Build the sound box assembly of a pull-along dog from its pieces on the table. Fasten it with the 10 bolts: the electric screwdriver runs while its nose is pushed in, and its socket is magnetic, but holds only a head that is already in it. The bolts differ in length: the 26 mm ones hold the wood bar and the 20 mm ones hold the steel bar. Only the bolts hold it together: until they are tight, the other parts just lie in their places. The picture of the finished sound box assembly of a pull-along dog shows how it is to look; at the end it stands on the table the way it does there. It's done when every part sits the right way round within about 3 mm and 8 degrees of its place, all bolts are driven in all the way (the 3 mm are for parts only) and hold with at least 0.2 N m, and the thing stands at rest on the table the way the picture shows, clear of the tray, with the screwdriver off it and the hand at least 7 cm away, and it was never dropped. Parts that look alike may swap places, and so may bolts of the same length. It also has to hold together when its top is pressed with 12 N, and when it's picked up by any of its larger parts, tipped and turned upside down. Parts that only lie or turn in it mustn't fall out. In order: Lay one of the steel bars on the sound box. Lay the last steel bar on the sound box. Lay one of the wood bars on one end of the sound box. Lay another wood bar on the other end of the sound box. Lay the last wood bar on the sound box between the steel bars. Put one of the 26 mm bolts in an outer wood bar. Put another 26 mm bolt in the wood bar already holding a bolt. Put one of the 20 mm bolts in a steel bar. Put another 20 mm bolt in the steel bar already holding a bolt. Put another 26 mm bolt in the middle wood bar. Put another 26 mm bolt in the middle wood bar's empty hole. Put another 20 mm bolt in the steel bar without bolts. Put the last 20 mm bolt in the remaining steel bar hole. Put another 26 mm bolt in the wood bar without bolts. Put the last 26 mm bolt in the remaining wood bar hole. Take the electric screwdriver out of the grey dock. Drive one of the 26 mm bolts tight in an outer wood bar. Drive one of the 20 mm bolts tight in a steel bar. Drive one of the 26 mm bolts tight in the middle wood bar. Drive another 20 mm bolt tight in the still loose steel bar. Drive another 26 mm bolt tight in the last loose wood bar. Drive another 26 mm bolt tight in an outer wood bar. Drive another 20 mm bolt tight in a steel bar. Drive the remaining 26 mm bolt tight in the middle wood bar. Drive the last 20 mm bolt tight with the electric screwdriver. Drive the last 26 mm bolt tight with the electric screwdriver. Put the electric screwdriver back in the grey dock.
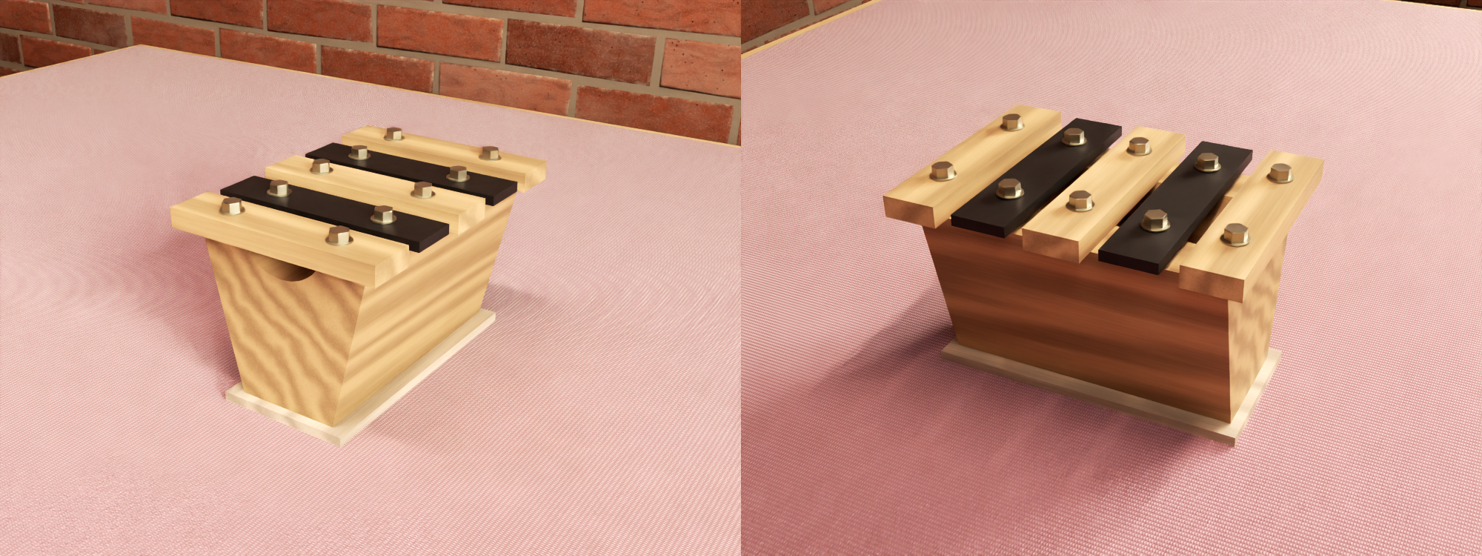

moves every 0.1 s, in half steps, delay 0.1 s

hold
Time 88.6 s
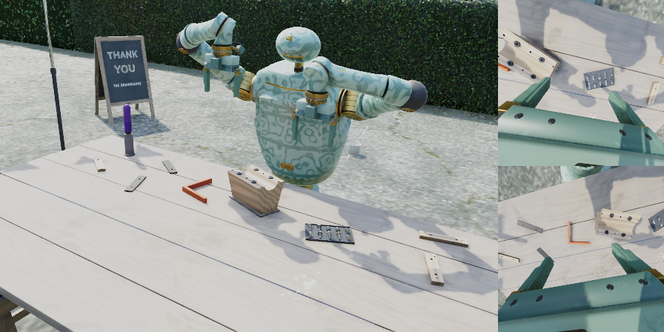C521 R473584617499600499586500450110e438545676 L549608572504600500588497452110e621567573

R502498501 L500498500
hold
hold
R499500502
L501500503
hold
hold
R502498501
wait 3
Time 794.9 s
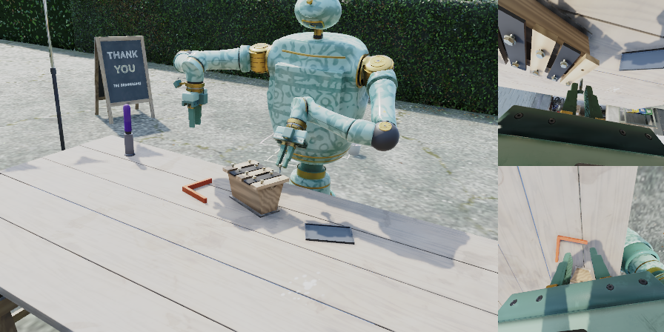C521 R449618631501600499536500593034e430568703 L526632580472578444588497453013e605599571

L500510500
hold
hold
hold
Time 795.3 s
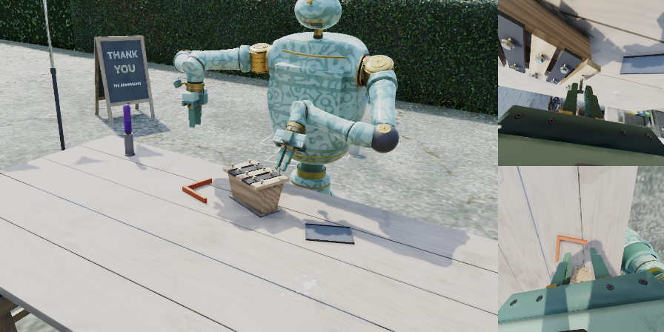C521 R449618631501600499536500593034e430568703 L526635580472578444588498453013e605600572

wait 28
L502500501498500499500
L502502501498500496500
L501504503497500494500
L501506503497500494500
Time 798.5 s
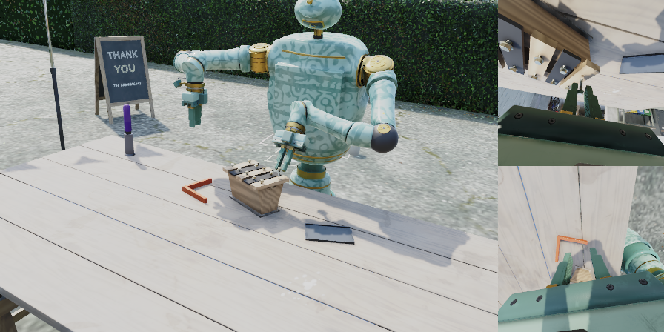C521 R449618631501600499536500593034e430568703 L526635580474578443588495453013e604601572

L503506502498500496500
L503506502
L502504501
L500502500
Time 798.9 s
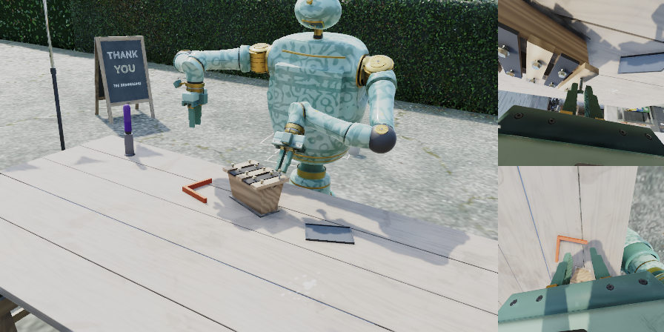C521 R449618631501600499536500593034e430568703 L526637580475578442588494453013e604601573

L500502500
L500504500
L500506500e497496498
L502508501
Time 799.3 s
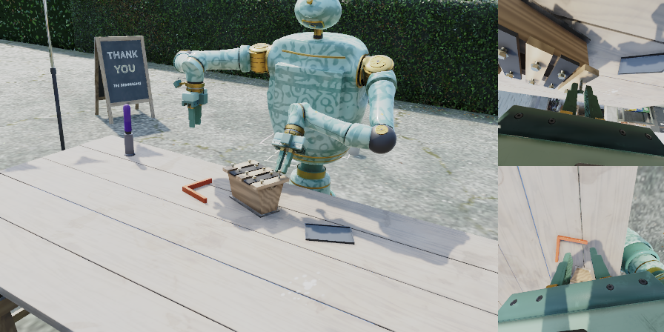C521 R449618631501600499536500593034e430568703 L526638580475578442588493453013e604601573

L502510501
L501512503
L500510500
hold
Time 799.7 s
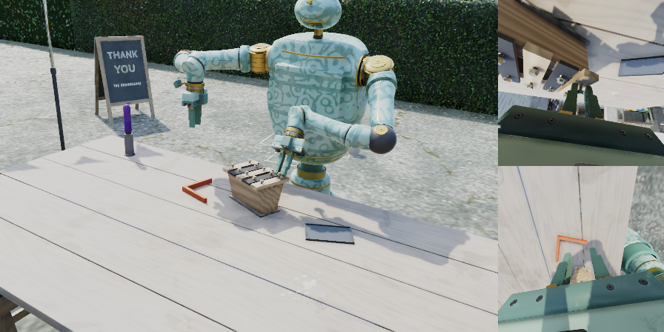C521 R449618631501600499536500593034e430568702 L526640580475578442588493453013e604602573

hold
hold
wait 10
L501500503500500500514
L501500503500500500506
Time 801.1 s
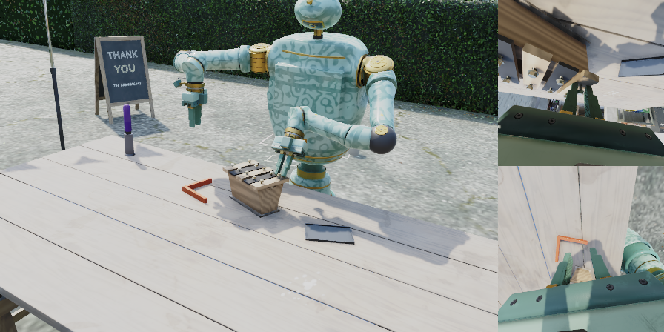C521 R449618631501600499536500593034e430568702 L526640580475578442588494453014e604602573

hold
hold
hold
hold
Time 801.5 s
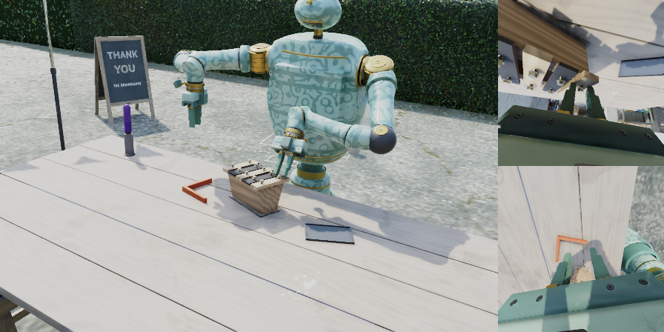C521 R449618631501600499536500593034e430568702 L526640580475578442588493453019e604602573

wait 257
R502498501 L500498500
R502492501 L501494503
R499486502 L502488504
R495476504 L504484505
R488470512500504500500 L505480503501500498500
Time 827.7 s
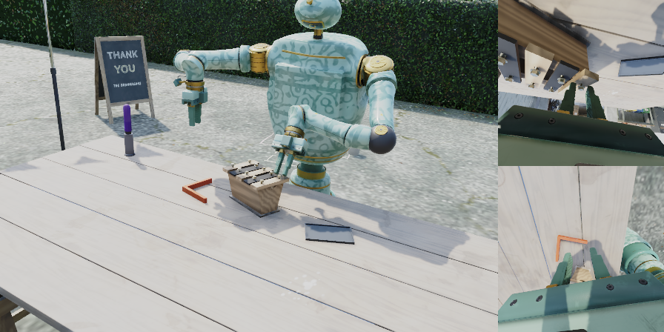C521 R449615632501600499536500593034e430567703 L527638581475578442588494453019e604602573

R476470521500506500500 L510476499502500497500
R463474532500508500500 L516474493505500496500
R449482544500512500500 L524474486507500495500
R434490554500516500500 L532474481512498495500
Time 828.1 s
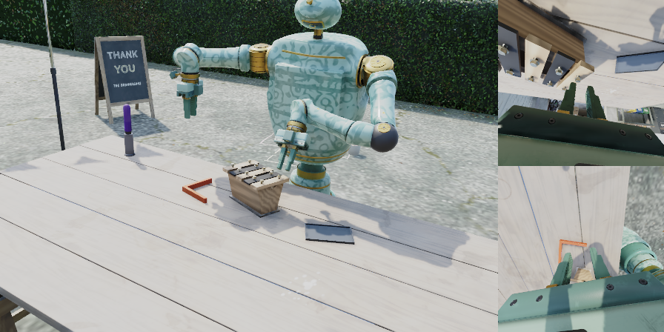C521 R441610638501600499541500591034e431564711 L530633579477580445588493453019e606599571

R426498559500518500500 L537476476513498494500
R423502559500518500505 L543480470516500493500
R423502559502518501500 L548484466517500491500
R422502558502520501510 L553484461518500490500
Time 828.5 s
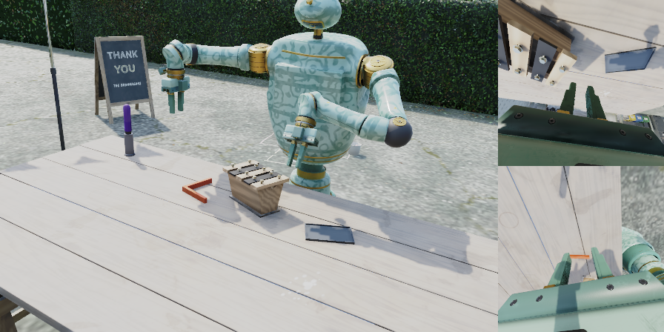C521 R425610651502600499553500585039e433563723 L539629573481587454588494453019e617593568

R420504557500520500500 L553484464519500491500
R420506557500518500511 L554482467519500491500
R420502557499518502500 L556480468520500489500
R420500557501518503500 L559480470520500489500
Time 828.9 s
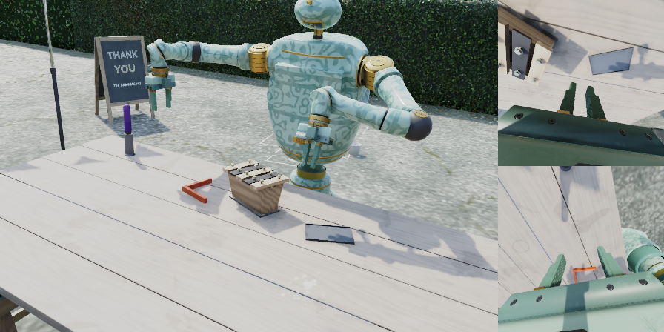C521 R407611663502600498564500577060e436562731 L550626566488594467587494451019e630586567

R423498557502520501500 L561480471519500491500
R425496556500520500500 L563478472518498490500
R426494559499518502500 L561478475518498490500
R427496561501518503500 L561478480519500491500
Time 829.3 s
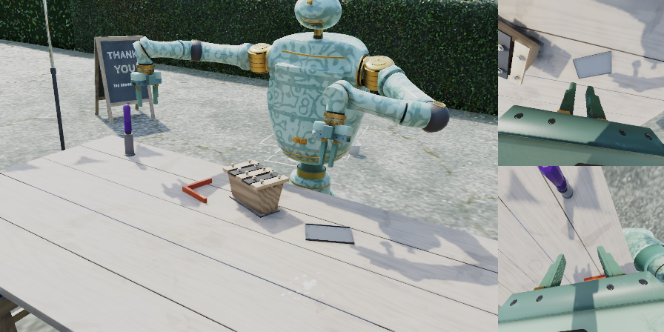C521 R391611675502600498574500567060e437561733 L563621560495598480587495451019e641579569

R424500562502520501500 L562480481519500491500
R423504559502518501500 L559484482518500490500
R425506553501518503500 L552486482515500490500
R433508547501516503500 L543488486514500492500
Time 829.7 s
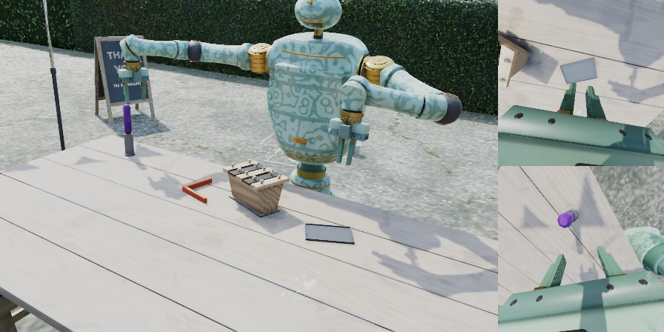C521 R375611688502600498583499556060e435562729 L575618557501600493587496450019e649574571

R448510537501512503500 L536490491510500494500
R463512527501508503500 L529494494507500495500
R479512516501506503500 L521498496
R489508507 L513498498504500498500
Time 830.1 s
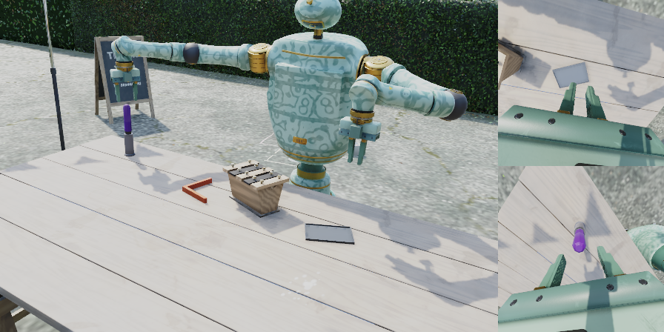C521 R367614694501600498586500551060e434563725 L581617555504600499586496450019e652572572

R496504502
R498500499500500500500
hold
hold
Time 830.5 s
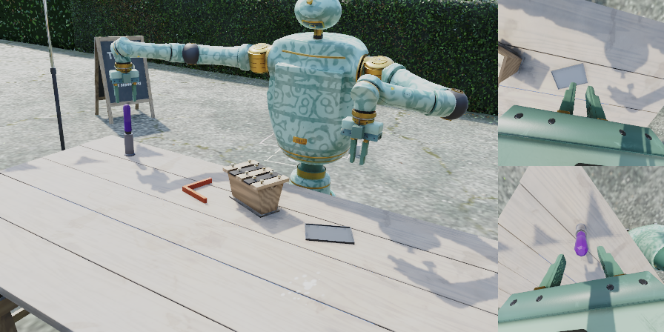C521 R366614695501600498587500550060e433564724 L582616555505600500586496450019e652571573

hold
R502500501
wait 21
R500500500
R502508501500496500500
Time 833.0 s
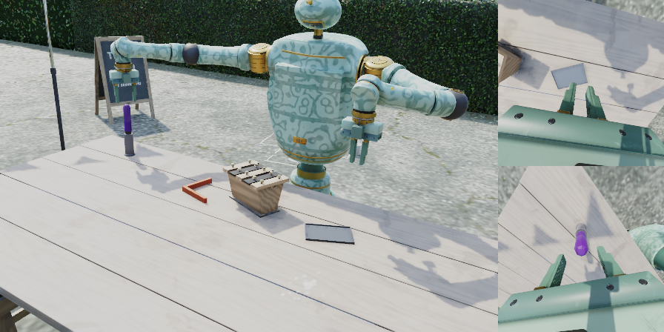C521 R366615695501600499587500550060e434564724 L582616555505600500586496450019e652571573

R502520501500490500500
R501534503500486500500
R502546501500484500500
R502556501500486500500
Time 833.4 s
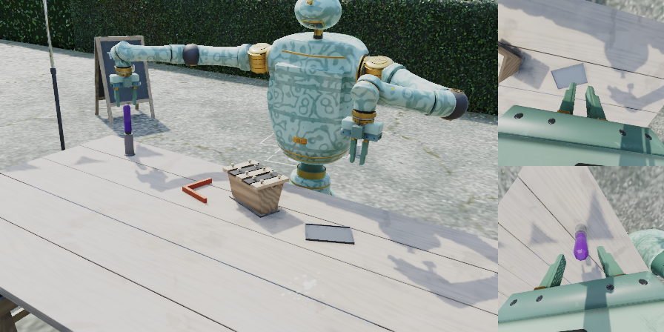C521 R366622694501600499582500558060e434565724 L582616555505600500586496450019e652571573

R502558501500492500500
R499556502
R499550502e499506495
R500540500499500502500
